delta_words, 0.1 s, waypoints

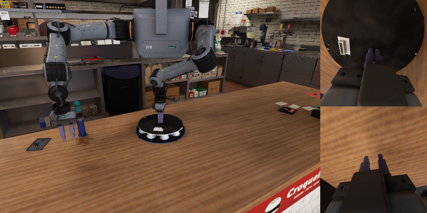R -406 449 740, 2 100 1, 95 -2 32, 28. L 2 531 1060, 1 100 -1, 15 1 99, 7. Base. Camera 597, 0 38 92, 100 0 0

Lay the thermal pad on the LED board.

R right 0 tipaway 0 L down 2 tipleft 1 open 21 B500500500
